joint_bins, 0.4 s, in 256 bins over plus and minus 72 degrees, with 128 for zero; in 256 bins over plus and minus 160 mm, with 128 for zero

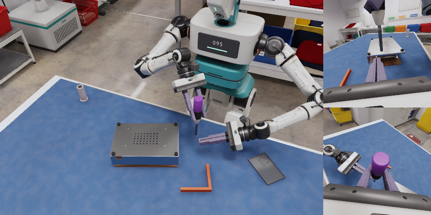R joints 70 14 -50 105 55 -87 24, 522 72 280, 46 53 -71, 76 -65 0, 36. L joints 39 58 -60 104 -49 21 -71, 519 95 124, 45 -85 -27, -88 -47 3, 2. Torso joints 316. Base. Camera 1268 360 1111, -61 -38 -70, -49 87 -5

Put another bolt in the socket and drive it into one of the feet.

132 112 121 112 120 132 131 1 96 126 156 125 152 130 90 0 128 128 128 128
